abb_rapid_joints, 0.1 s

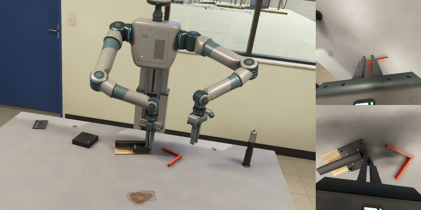R joints 61 5 -97 87 -119 79 -81, 499 83 55, 0 0 -100, 22 98 0, 11. L joints 80 55 -108 107 76 -67 115, 539 334 148, 0 0 -100, 85 -52 0, 21. Torso joints 847. Camera 2166 275 1020, -92 -9 -39, -14 99 10
T_ROB_R: MoveAbsJ [61.2,5.1,-97.4,86.7,-119.0,79.3,-80.9], vmax, fine, tool0;
T_ROB_R: g_MoveTo 10.5;
T_ROB_L: MoveAbsJ [80.0,54.8,-107.5,107.2,76.0,-67.4,114.8], vmax, fine, tool0;
T_ROB_L: g_MoveTo 20.6;
Set_torso [847.1];

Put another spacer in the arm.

T_ROB_R: MoveAbsJ [61.1,5.0,-97.4,86.6,-119.0,79.3,-81.0], vmax, fine, tool0;
T_ROB_R: g_MoveTo 24.5;
T_ROB_L: MoveAbsJ [80.0,55.0,-107.7,107.6,75.5,-67.4,114.7], vmax, fine, tool0;
T_ROB_L: g_MoveTo 27.6;
